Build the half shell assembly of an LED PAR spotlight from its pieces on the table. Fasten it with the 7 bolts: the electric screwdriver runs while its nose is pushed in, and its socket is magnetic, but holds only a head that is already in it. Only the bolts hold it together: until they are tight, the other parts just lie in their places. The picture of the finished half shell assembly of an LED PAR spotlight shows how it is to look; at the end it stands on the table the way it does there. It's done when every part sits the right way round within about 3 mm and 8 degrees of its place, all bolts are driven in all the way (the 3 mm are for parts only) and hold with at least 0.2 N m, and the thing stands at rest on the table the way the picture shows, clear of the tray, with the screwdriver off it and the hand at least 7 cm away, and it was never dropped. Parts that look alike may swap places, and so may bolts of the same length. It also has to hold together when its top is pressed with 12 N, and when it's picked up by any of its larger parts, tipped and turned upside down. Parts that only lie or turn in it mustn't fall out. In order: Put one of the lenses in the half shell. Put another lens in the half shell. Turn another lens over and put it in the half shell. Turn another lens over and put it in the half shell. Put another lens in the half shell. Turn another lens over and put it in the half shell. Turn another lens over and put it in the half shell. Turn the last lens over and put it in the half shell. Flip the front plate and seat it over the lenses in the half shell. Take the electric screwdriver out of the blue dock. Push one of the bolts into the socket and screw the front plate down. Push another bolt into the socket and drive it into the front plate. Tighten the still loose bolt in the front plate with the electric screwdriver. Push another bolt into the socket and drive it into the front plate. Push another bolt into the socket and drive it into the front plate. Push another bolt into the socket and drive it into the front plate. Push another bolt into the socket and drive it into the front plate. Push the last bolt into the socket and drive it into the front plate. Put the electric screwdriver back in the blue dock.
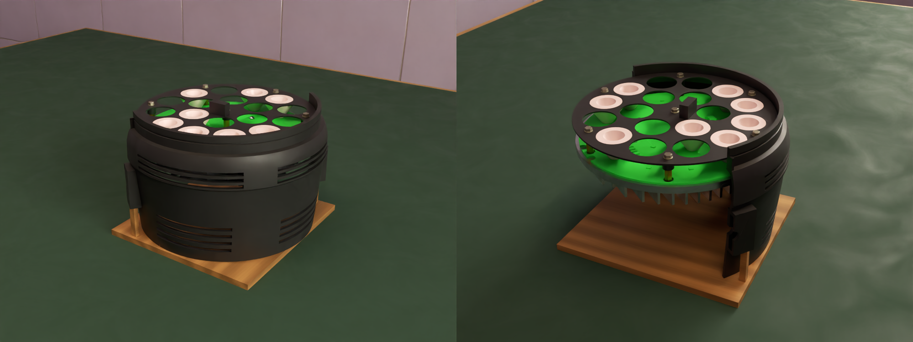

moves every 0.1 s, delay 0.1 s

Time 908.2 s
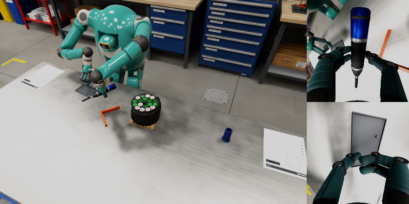C542 R377738572487595470462468413000t500500646i512511608m488511609e325705628 L422710516486580558556555438028t500524645i512478646m488478646e488635524

L522481494521468492500
L523480492523468492500
L523479490524469493500
L525477487525470494500
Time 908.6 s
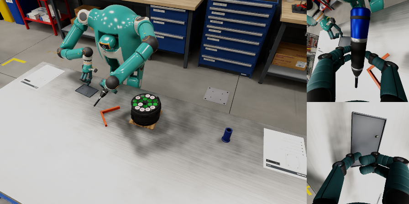C542 R377738572487595470462468413000t500500646i512511608m488511609e325705628 L431701514464562570581558491028t500524645i512478646m488478646e500637525

L527475485526471494500
L530474483526472495500
L533472482528473496500
L536472480529474498500
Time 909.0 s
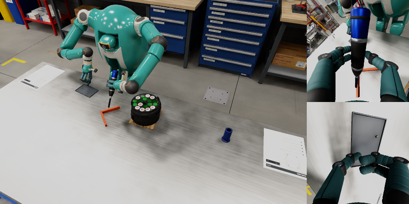C542 R377738572487595470462468413000t500500646i512511608m488511609e325705628 L443690507437539567577544546028t500523645i512478646m488478646e513638529

L539472480529475499500e527500512
L541474480527478501500
L540476481525481503500
L535486485521485503500
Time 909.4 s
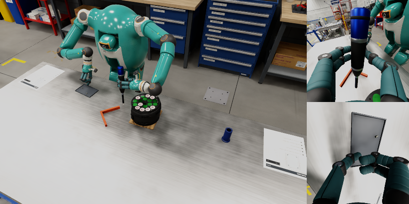C542 R377738572487595470462467413000t500500646i512511608m488511609e325704628 L459678498416513552554516583028t500523645i512478646m488478646e524639535

L525492489515489502500
L514500493509494501500
L505504497504498501500
L500505500
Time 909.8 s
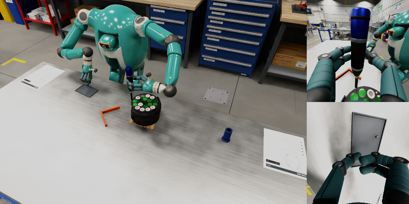C542 R377738572487595470462468413000t500500646i512511608m488511609e325704628 L469676494409502541541500591028t500523645i512478646m488478646e527641536

hold
hold
L500499500
hold
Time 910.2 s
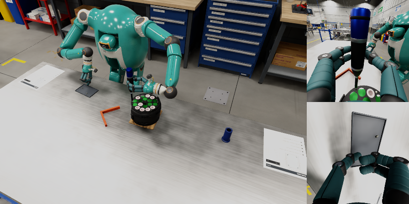C542 R377738572487595470462468413000t500500646i512511608m488511609e325704628 L469677494409501541541500591028t500523645i512478646m488478646e527642536

hold
hold
hold
hold
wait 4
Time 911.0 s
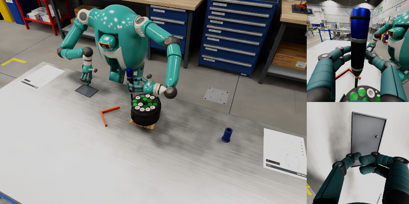C542 R377738572487595470462468413000t500500646i512511608m488511609e325704628 L469677494409501541541500591028t500523645i512478646m488478646e527642536

hold
hold
L500501501
L500505501
L500507501
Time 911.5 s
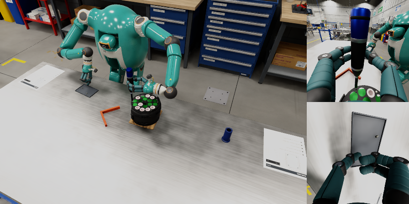C542 R377738572487595470462468413000t500500646i512511608m488511609e325704628 L469678494409501541541500591028t500523645i512478646m488478646e527642536

hold
hold
hold
hold
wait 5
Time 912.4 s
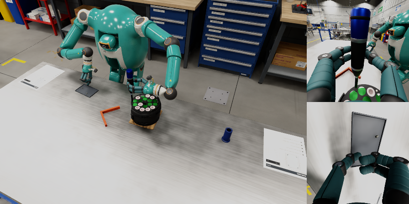C542 R377738572487595470462468413000t500500646i512511608m488511609e325704628 L469679494409501541541500591028t500523645i512478646m488478646e526643536

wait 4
L500500501
L500501501
L501501500
L500501500
L500501500
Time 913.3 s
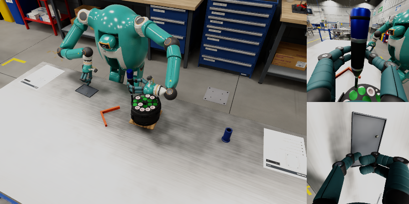C542 R377738572487595470462468413000t500500646i512511608m488511609e325704628 L469680494409501541541500591028t500523645i512478646m488478646e526643536

hold
L501501500
hold
L500501500
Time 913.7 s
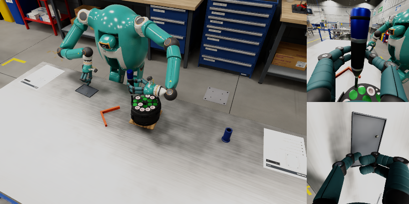C542 R377738572487595470462468413000t500500646i512511608m488511609e325704628 L469680494409501541541500591028t500523645i512478646m488478646e526644536

hold
L500501500
L500501500
hold
